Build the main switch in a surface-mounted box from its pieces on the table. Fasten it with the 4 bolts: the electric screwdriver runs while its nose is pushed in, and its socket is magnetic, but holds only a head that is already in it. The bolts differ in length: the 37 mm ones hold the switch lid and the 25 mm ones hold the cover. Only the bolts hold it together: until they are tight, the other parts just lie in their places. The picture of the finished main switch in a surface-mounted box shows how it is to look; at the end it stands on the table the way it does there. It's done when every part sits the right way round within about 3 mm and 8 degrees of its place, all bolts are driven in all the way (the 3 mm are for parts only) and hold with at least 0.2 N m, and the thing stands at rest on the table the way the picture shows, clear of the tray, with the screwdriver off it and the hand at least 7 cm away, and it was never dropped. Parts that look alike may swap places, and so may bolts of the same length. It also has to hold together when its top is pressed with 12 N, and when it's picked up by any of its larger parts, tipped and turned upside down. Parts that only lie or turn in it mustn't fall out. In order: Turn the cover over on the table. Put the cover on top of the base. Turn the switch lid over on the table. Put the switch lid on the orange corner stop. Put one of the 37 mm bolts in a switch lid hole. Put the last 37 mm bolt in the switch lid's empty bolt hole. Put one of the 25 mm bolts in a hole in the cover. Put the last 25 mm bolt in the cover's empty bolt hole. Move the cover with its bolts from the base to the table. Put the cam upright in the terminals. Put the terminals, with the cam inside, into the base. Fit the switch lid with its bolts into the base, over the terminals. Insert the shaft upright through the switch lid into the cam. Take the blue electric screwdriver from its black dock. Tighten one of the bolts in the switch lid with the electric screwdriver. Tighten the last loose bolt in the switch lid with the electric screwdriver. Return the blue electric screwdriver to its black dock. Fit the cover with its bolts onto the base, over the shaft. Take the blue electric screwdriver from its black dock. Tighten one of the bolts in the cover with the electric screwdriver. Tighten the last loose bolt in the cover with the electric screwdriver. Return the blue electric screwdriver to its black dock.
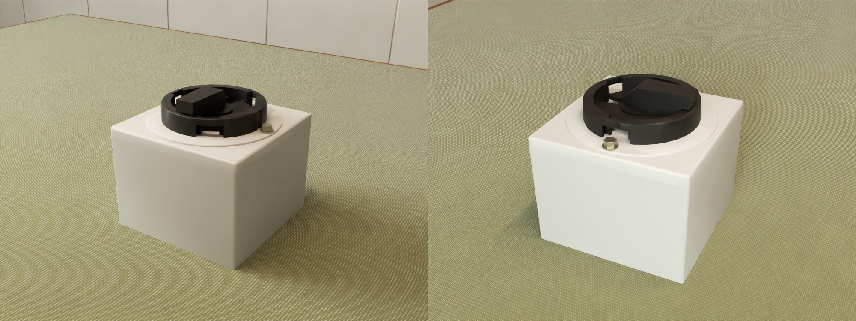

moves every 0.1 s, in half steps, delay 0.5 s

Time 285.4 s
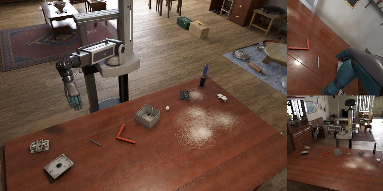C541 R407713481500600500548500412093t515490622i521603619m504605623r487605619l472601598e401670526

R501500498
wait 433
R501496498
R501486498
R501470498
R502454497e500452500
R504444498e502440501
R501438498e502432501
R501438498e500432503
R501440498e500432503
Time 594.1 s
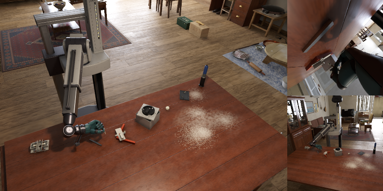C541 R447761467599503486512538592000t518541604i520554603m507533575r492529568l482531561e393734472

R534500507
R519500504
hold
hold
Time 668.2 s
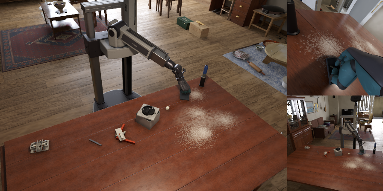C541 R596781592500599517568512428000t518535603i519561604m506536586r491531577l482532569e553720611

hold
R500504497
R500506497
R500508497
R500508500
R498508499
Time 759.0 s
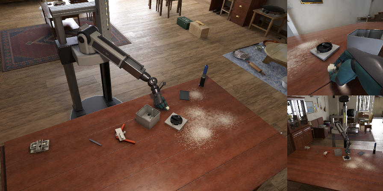C541 R554779541567572481473500404006t515530621i515568623m506535583r492530575l483531567e504734587

Rm500499496r500499496
Rm500499496r500499496l500500498
Rm500499496r500500496l500501498
Rm500500496
Rr500500497
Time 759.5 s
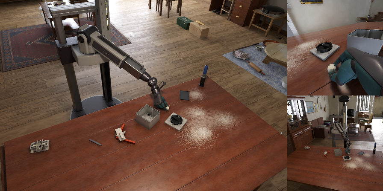C541 R554779541567572481473500404004t515531622i516568623m507533577r492529569l483530560e504734587

Rm500500497r500500497
Rm500500498
Rl501500500
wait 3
R500494500
R498484499
R498466499t502512497
R498450499
R501432498
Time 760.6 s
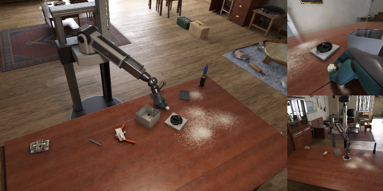C541 R554779541567572481473500404004t515531622i516568623m507532570r492528564l483531556e504734587

R500418497
R500416497t502511496
R500422497
R501440498
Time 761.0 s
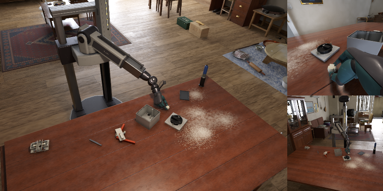C541 R554772541567572481473500404004t515531622i516568623m507532570r492528564l483531556e504729587

R500460497t501511496
R500480497
hold
hold
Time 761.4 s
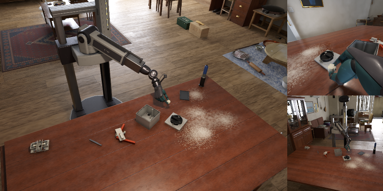C541 R554757541567572481473500404004t516531622i516568623m507532570r492528564l483531556e503714587

hold
hold
hold
B499497500
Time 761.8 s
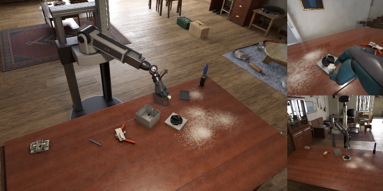C541 R554750541567572481473500404004t516531622i516568623m507532570r492528564l483531556e503710587

B498489500
B497479500
B496468500
R497498498 B495458500
B493449500
B492443500
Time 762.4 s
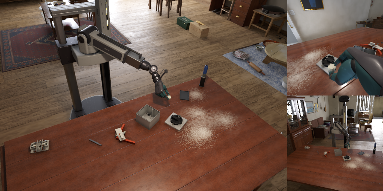C541 R553750541567572481473500404004t516531622i516568623m507532570r492528564l483531556e501710587

B491437500
B491433500
B491431500
B491431500
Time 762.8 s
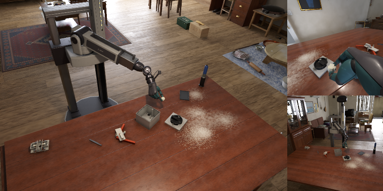C541 R536750535567572481473500404004t516531622i516568623m507532570r492528564l483531556e485710581

B491434500
B491436500
B492443500
B493450500
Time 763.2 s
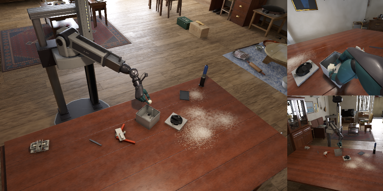C541 R510750525567572481473500404004t516531622i516568623m507532570r492528564l483531556e459710571

B494458500
Rt500511497 B496467500
B497478500
B498489500
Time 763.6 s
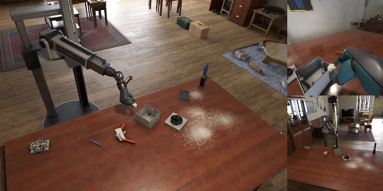C541 R483750514567572481473500404004t516531622i516568623m507532570r492528564l483531556e435710561

hold
Rt502511496
hold
Ri501489498
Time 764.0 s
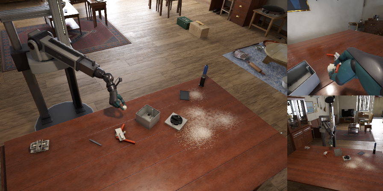C541 R472750510567572481473500404004t515531622i516567623m507532570r492528564l483531556e421710556

hold
hold
hold
hold
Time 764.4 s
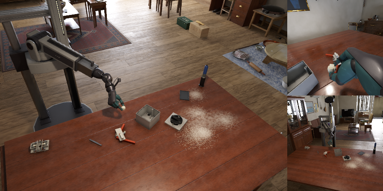C541 R471750510567572481473500404004t515531622i516567623m507532570r492528564l483531556e420710556

hold
hold
hold
hold
hold
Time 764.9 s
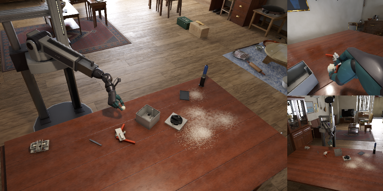C541 R471750510567572481473500404004t515531622i516567623m507532570r492528564l483531556e420710556

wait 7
R496500495
R487500491500496507500
R474500481499492514500t501511497
R457498471500488524500
R445498463499484529500
R439500461499482532500
R439504461499480532500
R443504463501480530500
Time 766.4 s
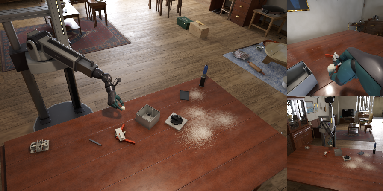C541 R470750509565574482475499403004t515531622i516567623m507532570r492528564l483531556e419709554

R443504466502480528500
R443506469502478528500
R443508469502478528500
R443508469501476526500
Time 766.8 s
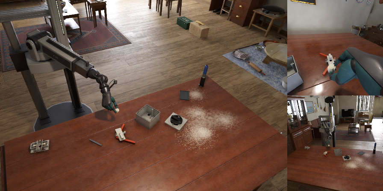C541 R458750502550586488487494401004t515531622i516567623m507532570r492528564l483531556e411705546

R444506472502476524500
R444506472502476524500
R444506472502474521500
R446506473502472521500
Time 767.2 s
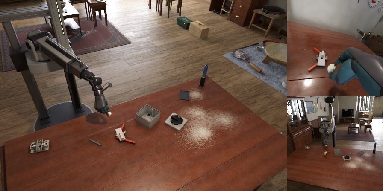C541 R445752495532595495504493400004t515531622i516567623m507532570r492528564l483531556e403702538

R446506476502472518500
R446506476502472518500
R444506475503472517500
R447506474501470516500
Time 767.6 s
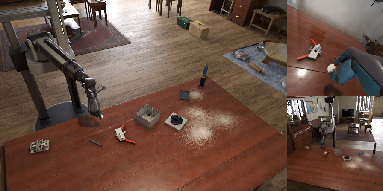C541 R431754489514599501525497403004t515531622i516567623m507532570r492528564l483531556e395700530

R446506476499470514500
R446506476499470514500
R446506476499468512500
R446506476499468509500
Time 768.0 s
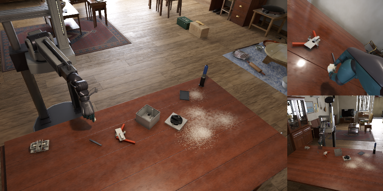C541 R421755485501600503542502409004t515531622i516567623m507532570r492528564l483531556e387699523

R445506477497468510500
R446506476496468509500
R446506476495468506500
R446506476495466506500
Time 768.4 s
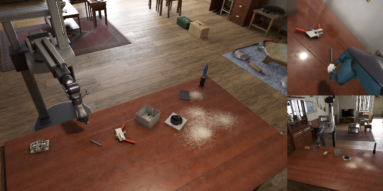C541 R410756480491600502560507421004t515531622i516567623m507532570r492528564l483531556e378699517

R446506476493466507500
R446506476491466506500
R446506476489468505500
R446506476489468502500
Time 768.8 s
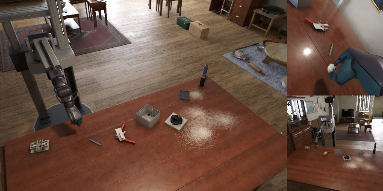C541 R398758475484599496577510437004t515531622i516567623m507532570r492528564l483531556e368700511

R444506475486468502500
R447506474486468502500
R447508474483468503500
R447508474482470502500
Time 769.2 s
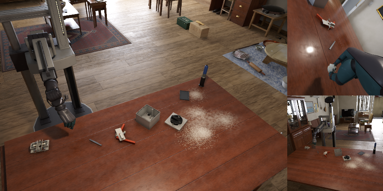C541 R386759469483598487590510457004t515531622i516567623m507532570r492528564l483531556e357701506

R447506474480470500500
R449506475480470500500
R449506475479472502500
R448506472477474501500
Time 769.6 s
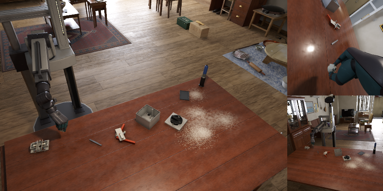C541 R374760463487595471598508481004t515531622i516567623m507532570r492528564l483531556e346703502

R449506471476476500500
R450508474474478501500
R450510476474478501500
R450512476474480501500
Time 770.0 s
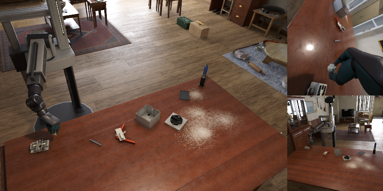C541 R363761458494589455600507501004t515531622i516567623m507532570r492528564l483531556e334706500

R453512476474482501500
R462510480479484502500
R473506486484488501500
hold
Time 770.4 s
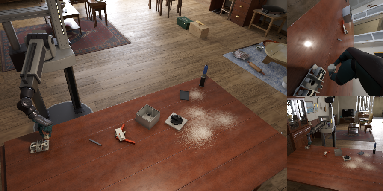C541 R354762452502581441599508515004t515531622i516567623m507532570r492528564l483531556e323710498

hold
R501500498
hold
hold
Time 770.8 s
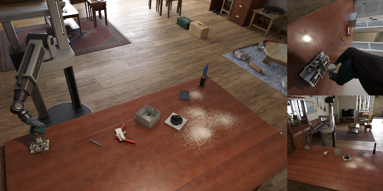C541 R345764447511569429596512526004t515531622i516567623m507532570r492528564l483531556e314715497

hold
hold
hold
hold
hold
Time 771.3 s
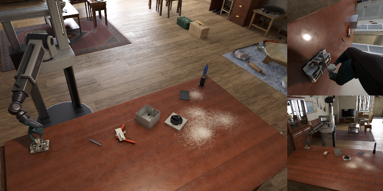C541 R345764447511569428596512527004t515531622i516567623m507532570r492528564l483531556e314715496

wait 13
R501502498t500511497
R500508497503500500500
R498516496507502500500
R497522493509502501500
R499524494507502500500
R500520497t502511497
R500512497
R501506498
hold
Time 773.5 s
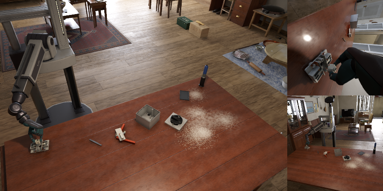C541 R344767447510571431596512526004t514531622i516567623m507532570r492528564l483531556e314716495

R500500500
hold
hold
hold
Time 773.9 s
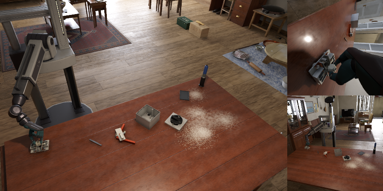C541 R344770446510572432596511526004t515531622i516567623m507532570r492528564l483531556e314719494

hold
hold
hold
Rt501511496
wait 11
R501504498503502500500
R500506500504502501500
R500506500
R501506498
hold
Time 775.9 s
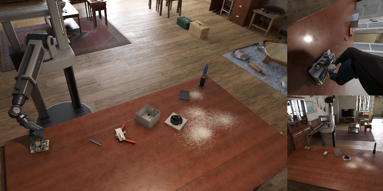C541 R344769446510572432596511526004t515531622i516567623m507532570r492528564l483531556e314719494

hold
R503500500
hold
R504500501
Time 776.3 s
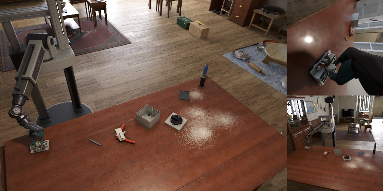C541 R344771446509574433596511525004t515531622i516567623m507532570r492528564l483531556e314719493

hold
R501502498501502496500
R500502497501502491500
R498502499504500488500
R498502499504498488500
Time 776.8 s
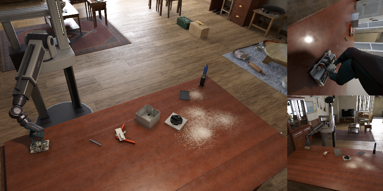C541 R345771447509574433596511525004t515531622i516567623m507532570r492528564l483531556e314719494

R498502499503496490500
R498502496503494490500t502511497
R500504497503502492500
R500504500504510495500
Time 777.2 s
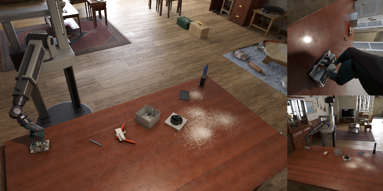C541 R345771447513574434597505524004t515531622i516567623m507532570r492528564l483531556e313721493

R500502500501504498500
R500502497500492500500
R500502497499494502500
R503500500499504502500
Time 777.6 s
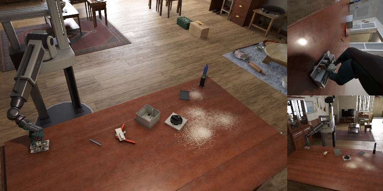C541 R345771446519574436596498527004t515531622i516567623m507532570r492528564l483531556e310723492

R503500500
hold
R500502497499498502500
hold
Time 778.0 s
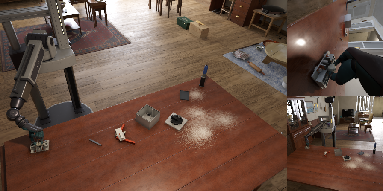C541 R344772446520574436596497527004t516531622i516567623m507532570r492528564l483531556e310723491

hold
hold
hold
hold
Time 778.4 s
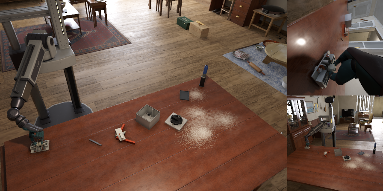C541 R345772446518574435597498525004t516531622i516567623m507532570r492528564l483531556e310723492

hold
hold
hold
Ri501489498
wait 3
Rt500511497
hold
Rt500511496
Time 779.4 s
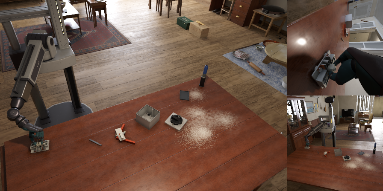C541 R345772446518574435597499525004t516531622i515567623m507532570r492528564l483531556e310723492

hold
hold
Rt501507498i501492499
Rt500502500i500498500r500500499
Rt500499500i500501500r500500499
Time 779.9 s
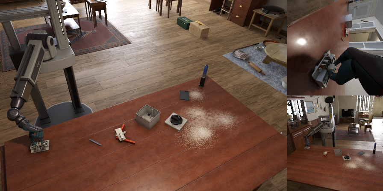C541 R345772446518574435597499525003t515531622i515567623m507532570r492528564l483531556e310723492

Rr499500500
Rt500499500i500501500r499500500
Rt500499500i500501500r500500499
Rt500496500i500504500r500500499
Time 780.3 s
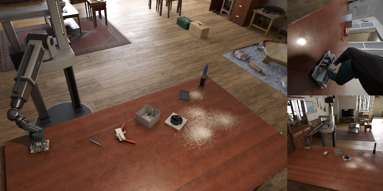C541 R345772446518574435597499525004t515531622i515568623m507532570r492528564l483531556e310723492

Rt500492500i500507500m500501507r500500503l500500505
Rt500493500i500505500r499502507
Rt500496500i500502500m500503512r499502508l499501510
Rt500497500i500499500r500501505l500500505
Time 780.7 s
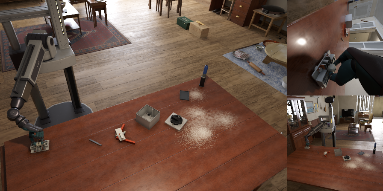C541 R345772446518574435597499525007t515529622i515569623m507532570r492528565l483531556e310723492

Rt500499500i500498500r500501503l500500506
Rm500501503r500501503l500500505
Rm500501503
Rr500501503
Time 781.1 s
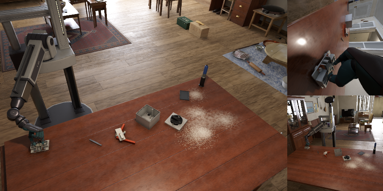C541 R345772446518574435597499525016t515523622i515575623m507533577r492530571l483531562e310723492

Rm499501503l500501502
hold
hold
Rl500501501
hold
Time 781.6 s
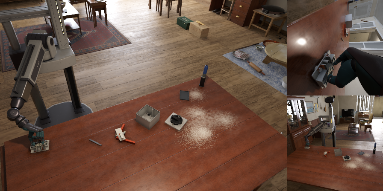C541 R345772446518574435597499525018t515522622i515573623m506536586r492531578l482531570e310723492

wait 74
R502496501
R499486504
R499470509
R496456512
R498454513
R497464510
R499480504
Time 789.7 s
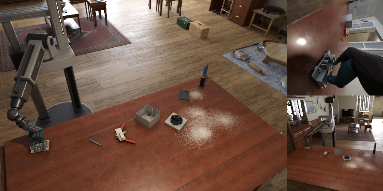C541 R345771447518574435597499525018t515522622i515573623m506536587r492531578l482532570e310722493

R500492500
hold
hold
hold
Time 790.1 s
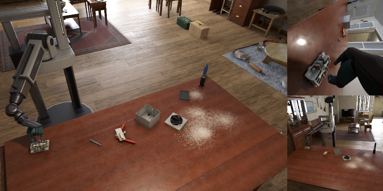C541 R344763449518574435597499525018t515522622i515573623m506536587r492531578l482532570e310715496

hold
Ri500501500
Rt500494501i501509500m500505509
Rt500483502i503518499m499520526
Rt500475501i506525497m498549535
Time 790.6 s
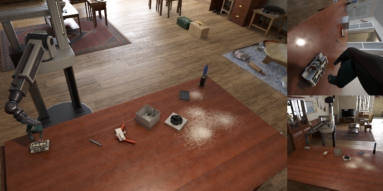C541 R344761450518574435597499525018t515522622i515573623m506536587r492531578l482532570e310714496

Rt500475499i507522496m501559527
Rt500483498i506514497m502543512
Rt500491498m502525500
Rm501512499
hold
Ri500501500
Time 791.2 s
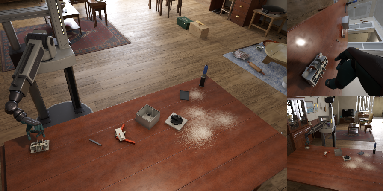C541 R344761450518574435597499525082t515496623i522600620m505587624r492531578l482532570e310714496

hold
hold
hold
hold
